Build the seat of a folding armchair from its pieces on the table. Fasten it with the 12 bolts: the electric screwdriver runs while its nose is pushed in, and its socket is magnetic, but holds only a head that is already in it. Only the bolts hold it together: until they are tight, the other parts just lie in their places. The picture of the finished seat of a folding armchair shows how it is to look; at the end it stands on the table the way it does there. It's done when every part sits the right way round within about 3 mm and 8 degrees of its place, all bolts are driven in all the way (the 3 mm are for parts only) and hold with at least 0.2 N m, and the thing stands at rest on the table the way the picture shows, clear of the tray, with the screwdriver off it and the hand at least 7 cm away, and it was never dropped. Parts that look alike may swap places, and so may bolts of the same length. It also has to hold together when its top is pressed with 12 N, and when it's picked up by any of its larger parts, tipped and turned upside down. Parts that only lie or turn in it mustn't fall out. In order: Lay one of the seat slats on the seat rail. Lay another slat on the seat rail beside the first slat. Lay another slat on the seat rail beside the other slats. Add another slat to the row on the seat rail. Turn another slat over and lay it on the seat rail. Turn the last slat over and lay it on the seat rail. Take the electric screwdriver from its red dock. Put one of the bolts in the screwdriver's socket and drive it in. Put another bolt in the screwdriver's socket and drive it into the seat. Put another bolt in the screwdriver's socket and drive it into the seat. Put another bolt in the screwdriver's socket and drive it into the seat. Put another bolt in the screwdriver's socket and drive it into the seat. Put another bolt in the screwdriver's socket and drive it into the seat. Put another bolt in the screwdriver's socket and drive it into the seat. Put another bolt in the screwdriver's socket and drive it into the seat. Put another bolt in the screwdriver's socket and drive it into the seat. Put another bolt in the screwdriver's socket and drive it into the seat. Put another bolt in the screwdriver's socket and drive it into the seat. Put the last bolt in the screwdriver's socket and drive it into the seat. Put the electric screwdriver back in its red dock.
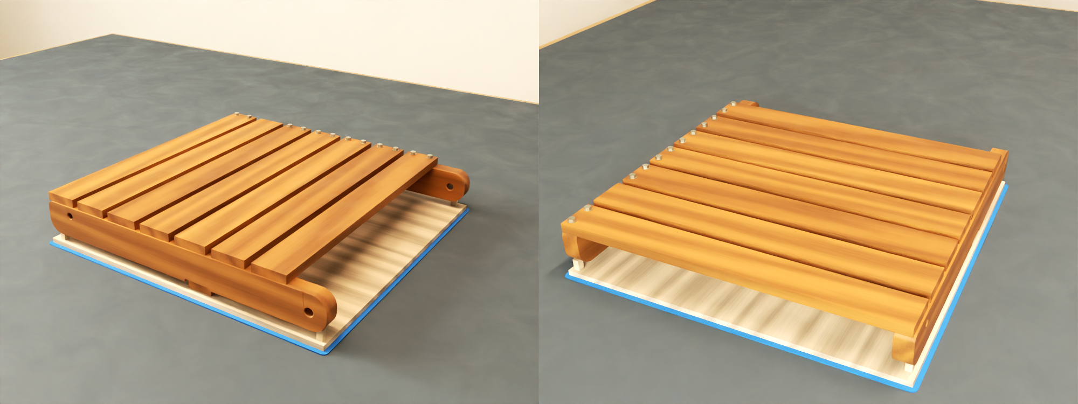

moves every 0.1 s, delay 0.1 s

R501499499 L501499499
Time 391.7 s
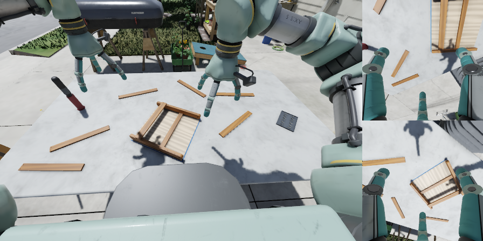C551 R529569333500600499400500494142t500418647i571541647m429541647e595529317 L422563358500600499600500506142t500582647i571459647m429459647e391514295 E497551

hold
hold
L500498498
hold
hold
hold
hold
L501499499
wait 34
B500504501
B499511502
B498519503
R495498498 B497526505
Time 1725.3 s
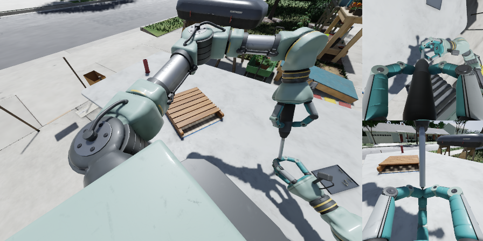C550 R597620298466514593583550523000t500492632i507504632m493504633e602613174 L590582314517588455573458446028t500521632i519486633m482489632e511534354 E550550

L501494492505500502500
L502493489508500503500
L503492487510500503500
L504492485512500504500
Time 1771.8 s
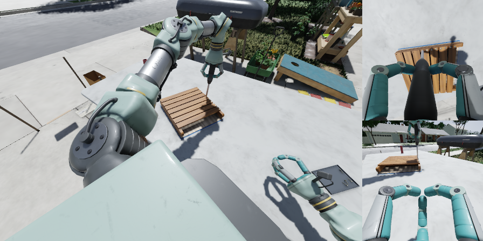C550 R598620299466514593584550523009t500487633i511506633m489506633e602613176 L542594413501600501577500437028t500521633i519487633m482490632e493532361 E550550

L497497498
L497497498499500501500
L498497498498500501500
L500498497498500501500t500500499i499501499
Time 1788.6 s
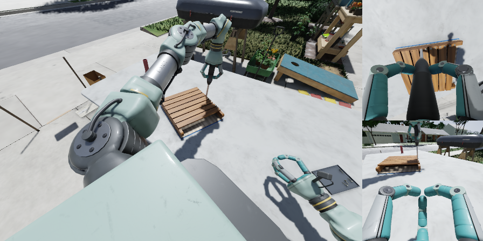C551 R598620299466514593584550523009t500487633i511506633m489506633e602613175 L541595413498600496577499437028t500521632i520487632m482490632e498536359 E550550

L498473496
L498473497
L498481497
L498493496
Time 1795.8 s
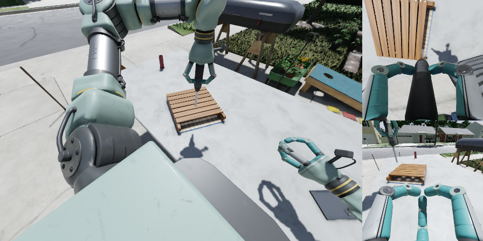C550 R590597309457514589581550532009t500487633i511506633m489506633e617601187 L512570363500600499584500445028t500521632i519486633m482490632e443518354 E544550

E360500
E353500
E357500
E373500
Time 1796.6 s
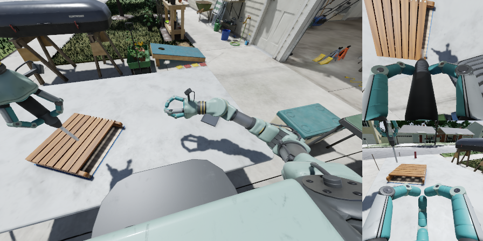C550 R482597349402514511516550585009t500487633i511506633m489506633e599601307 L395570311500600499591500541028t500521632i519486633m482490632e365518248 E486550

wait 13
Li478513483
hold
hold
hold
hold
hold
hold
hold
hold
hold
hold
Lm521509484
hold
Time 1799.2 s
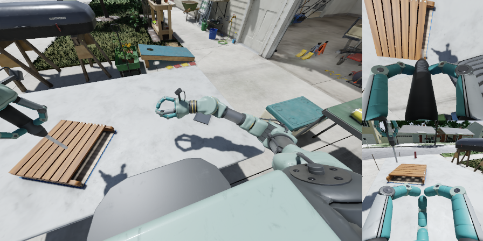C550 R472597347401514503509550586009t500487633i511506633m489506633e593601315 L388570302500600500587500549028t500521632i519486633m482490632e364518237 E482550

hold
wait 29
R503500500497501499500
R506501502492501497500
R513504504484503494500
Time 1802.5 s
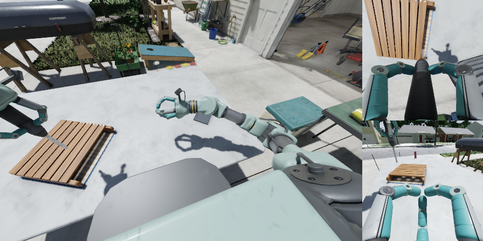C550 R473597347401514503510551586009t500487633i511506633m489506633e593601315 L388570302500600500587500549028t500521632i519486633m482490632e364518237 E482550

R519507507477505490500
R524508510472507488500
R525507513469509487500
R526507513468510487500
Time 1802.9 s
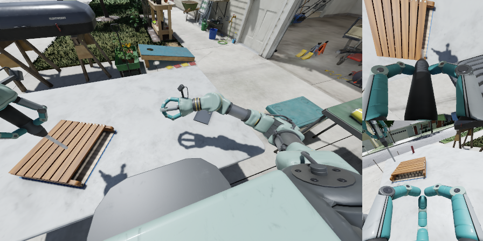C550 R479601350404526503521570568009t500487633i511506633m489506633e598595316 L388570302500600500587500549028t500521632i519486633m482490632e364518237 E482550

R526507512468512487500
R526509511469514486500
R526510511470515486500
R526510513471516486500
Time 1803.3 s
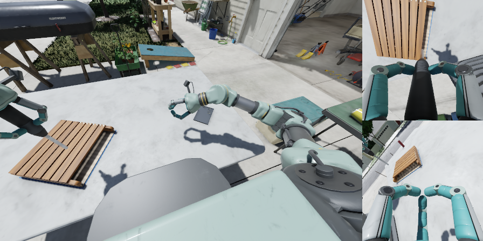C550 R489605355410544503543585530009t500487633i511506633m489506633e602587318 L388570302500600499587500549028t500521632i519486633m482490632e364518237 E482550

R525510513472518487500
R524509514473519487500
R523509513474520486500
R523509513474521486500
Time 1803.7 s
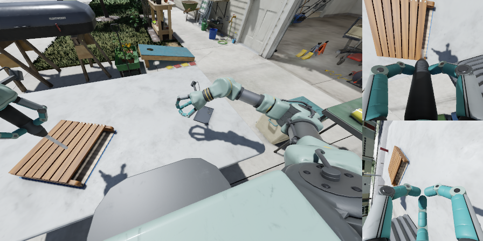C550 R499610360420560503559579486009t500487633i511506633m489506633e604580319 L388570302500600499587500549028t500521632i519486633m482490632e364518237 E482550

R524509513475523486500
R524509513477524486500
R523509513478525486500
R523509512479526486500
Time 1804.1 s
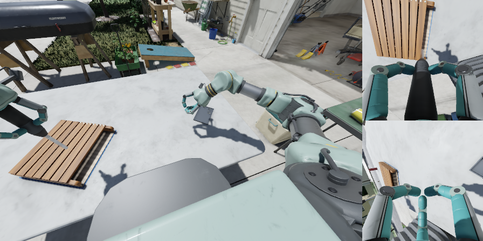C550 R508614365433575502561556445009t500487633i511506633m489506633e603576322 L388570302500600499587500549028t500521632i519486633m482490632e364518237 E482550

R523509511480527486500
R524509510482528486500
R525510510483528486500
R526510511485529486500
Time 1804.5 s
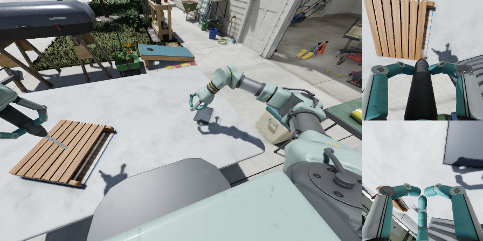C550 R517618369449586501543527414009t500487633i511506633m489506633e602572324 L388570302500600499587500549028t500521632i519486633m482490632e364518237 E482550

R525510512486530486500
R524510512487531486500 Li477512482
R524511512489531486500
R525510512491531486500
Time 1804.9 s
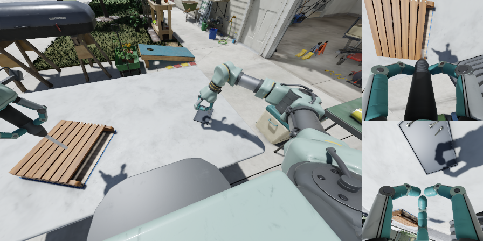C550 R527623374466594500509503400009t500487633i511506633m489506633e599570326 L388570302500600500587500549028t500521632i519486633m482490632e364518237 E482550

R525510512492532485500
R524509512493533485500
R523510512495533486500
R521512511497530487500 Li478513482
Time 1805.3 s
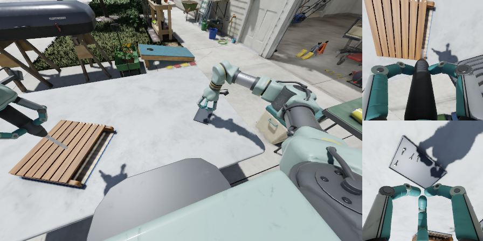C550 R536627379484599500466494406009t500487633i511506633m489506633e596568329 L388570302500600500587500549028t500521632i519486633m482490632e364518237 E482550

R518514509498527488500
R513517506499518492500
R508520504500509496500
R505518502
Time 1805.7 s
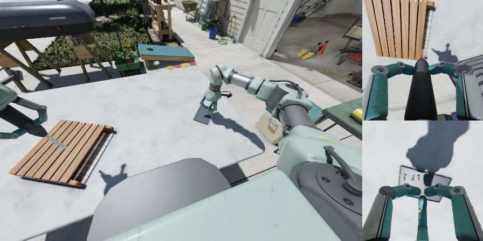C550 R543633383499600499435499424009t500487633i511506633m489506633e591569331 L388570302500600500587500549028t500521632i519486633m482490632e364518236 E482550

R502513500
R501507498 Lt500485490
hold
hold
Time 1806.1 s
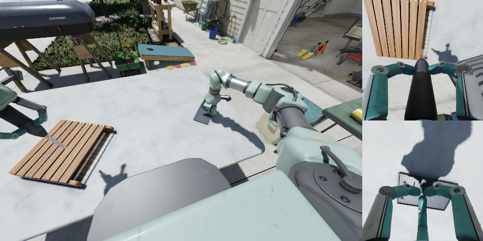C551 R544638384500600499434500425009t500487633i511506633m489506633e591572331 L388570302500600499587500549028t500521632i519486633m482490632e364518236 E482550

R500499499 Lm521509485
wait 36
Li477513482
hold
hold
Li477512482
hold
hold
hold
Li477513482
hold
hold
hold
hold
hold
R501500499500505500500
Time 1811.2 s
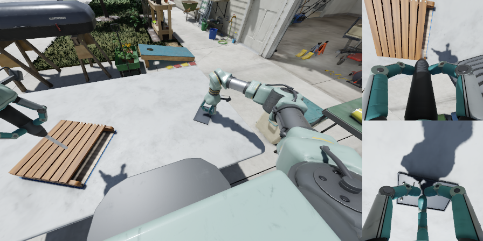C550 R544639383500600499434500425009t500487633i511506633m489506633e591572331 L388570302500600499587500549028t500521632i519486633m482490632e364518236 E482550

R501502499500513500500
R501505499500519500500
R500506499500521500500 Lt500486490
R501506500500521500500
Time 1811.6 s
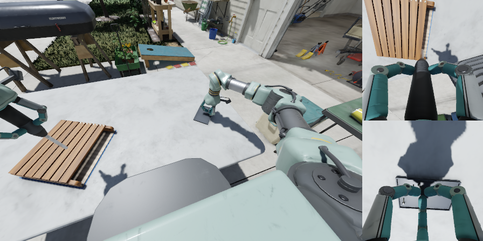C550 R544641384500600499422500438009t500487633i511506633m489506633e590573331 L388570302500600500587500549028t500521632i519486633m482490632e364518236 E482550

R501506501500521500500
R502506501500521500500
R501504501500520500500
R500504500500514500500
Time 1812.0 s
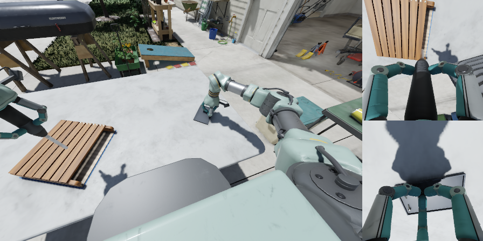C550 R544643384500600499408500462009t500487633i511506633m489506633e589576330 L388570302500600499587500549028t500521632i519486633m482490632e364518236 E482550

R500504499
R500504499
R500504498500500500500t500501501i498499500m502499500
R500505498t500503502i495498500m505497500
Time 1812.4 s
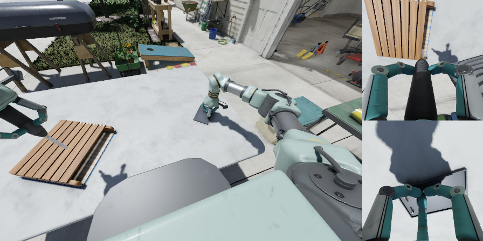C550 R544644385500600499404500471008t500489631i511506633m489506633e589577330 L389570302500600500587500549028t500521632i519486633m482490632e364518237 E482550

R501505498t500503502i495498500
R501505498t500502503i495497500m505497500
R501505498t500501503m504497500
Rt500502503i496497499
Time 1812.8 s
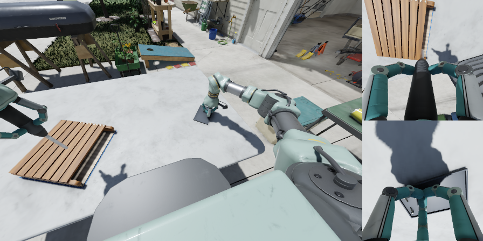C550 R544645385500600499404500471000t500493630i507505634m493505634e588578331 L388570302500600500587500549028t500521632i519486633m482490632e364518237 E482550

Rt500498502i498498498m502498499
R501504498t500501500i494496495m505497496
R501502498t500503499i491494493m508495494
R502498498t500504498i490494492m509494493
R502495498
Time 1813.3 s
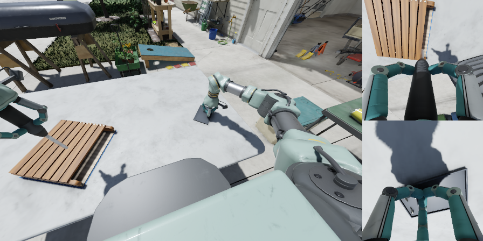C550 R544645385500600499404500471000t500493631i506504634m493504633e588578331 L388570302500600500587500549028t500521632i519486633m482490632e364518237 E482550

R502492499i491494493
R501489499
R500487499
R500486499
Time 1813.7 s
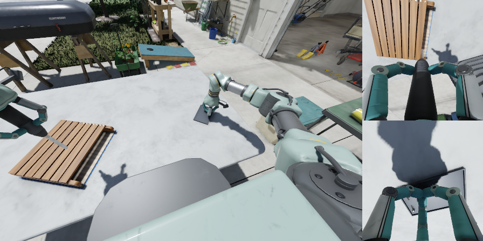C551 R544642385500600499404500471000t500493631i506504634m494503633e589576330 L388570302500600499587500549028t500521632i519486633m482490632e364517236 E482550

R500488500 Lt500486491
hold
hold
hold
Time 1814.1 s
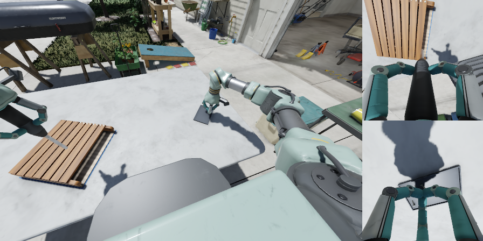C550 R544639385500600499405500470000t500493631i506503634m494503633e589574331 L388570302500600500587500549028t500521632i519486633m482490632e364518236 E482550

hold
Lm521508485
hold
Li478512482
hold
hold
Li477512482
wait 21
Rt500503499i493496495m507496496
R501498499t500504498i491495493m508495494
Rm508496494
Rt500502498i495497495m505497495
Rt500499500i500500498m500500498
Rt500498501i502501499m498502499
Ri502501499
hold
Rt500498501i502501500m498501500
R501498498t500498500
Rt500497500i502501500m497501500
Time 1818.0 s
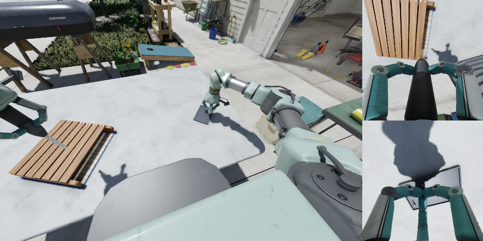C550 R544639385500600499404500470003t500491633i509505633m492505632e589574331 L388570302500600499587500549028t500521632i519486633m482490632e364518236 E482550

Rm498501500
R500500499t500498500i502501500
Ri501501500
R500499500
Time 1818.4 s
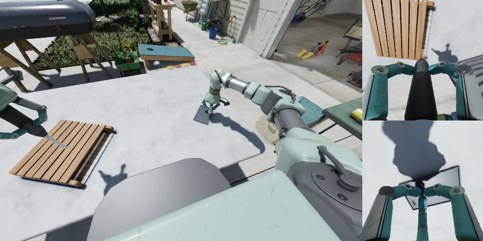C550 R545639385500600499404500470009t500488633i510506633m489506632e590574331 L388570302500600500587500549028t500521632i519486633m482490632e364518236 E482550

hold
R501498499
hold
hold
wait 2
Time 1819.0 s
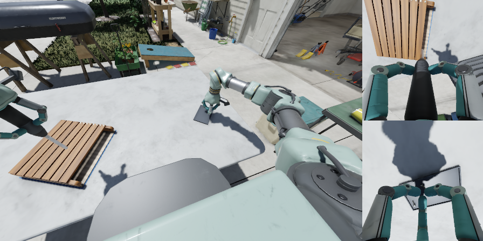C550 R545639385500600499404500470010t500487633i511506633m489506632e590574331 L388570302500600499587500549028t500521632i519486633m482490632e364518236 E482550

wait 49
R500499499500498500500
R501501499500492500500
R501502498501485500500 Lt501487492
R502503498501481500500
R503503499500479500500
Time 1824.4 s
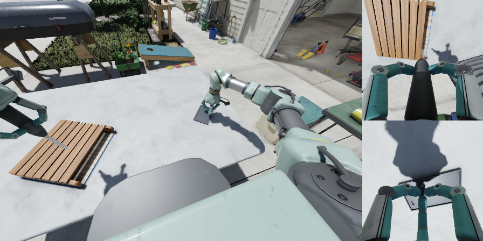C550 R545639385500600499408500462010t500487633i511506633m489506632e590574331 L388570302500600499587500549028t500521632i519486633m482490632e364518236 E482550

R503503499500479500500
R502502499500479501500
R502502498500480501500
R502502498500481500500
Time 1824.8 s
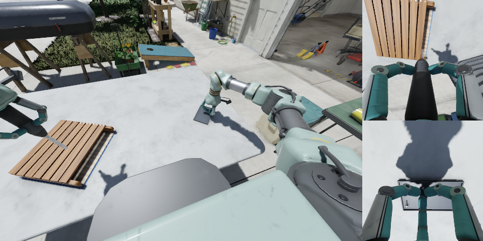C550 R546641384500600499422499438010t500487633i511506633m489506632e590573330 L388570302500600499587500549028t500521632i519486633m482490632e364518236 E482550

R501503498500483500500
R500504498500487500500
R500505498500493500500
R500505499
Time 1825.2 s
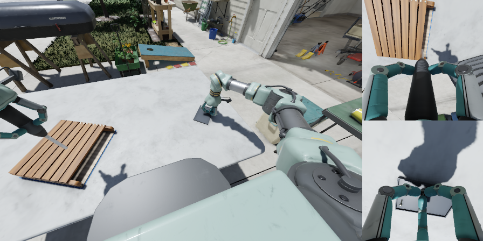C550 R546643384500600499438499422010t500487633i511506633m489506632e590573330 L388570302500600500587500549028t500521632i519486633m482490632e364518236 E482550

R500504499
R500503499
hold
hold
